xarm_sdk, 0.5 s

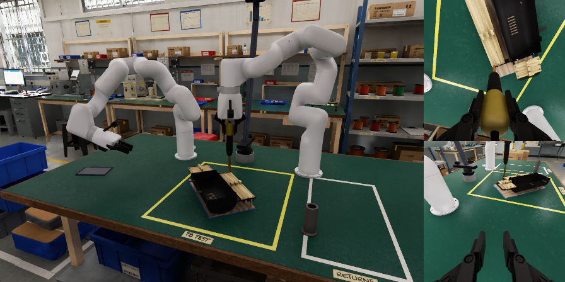R 367 -482 135, -28 86 -42, 95 31 0, 30. L 281 7 248, 1 0 -100, 34 -94 1, 34. Camera 1280 342 530, -88 -37 -30, -38 92 -2
right.set_servo_cartesian([366.8, -481.6, 134.7, 179.9, -65.1, 108.0])
right.set_gripper_position(286)
left.set_servo_cartesian([280.6, 6.9, 247.7, 179.5, -0.5, 20.2])
left.set_gripper_position(327)

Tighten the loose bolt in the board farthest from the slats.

right.set_servo_cartesian([366.8, -481.6, 134.8, 180.0, -65.1, 108.0])
left.set_servo_cartesian([280.4, 7.0, 247.1, 179.6, -0.4, 20.1])
left.set_gripper_position(0)
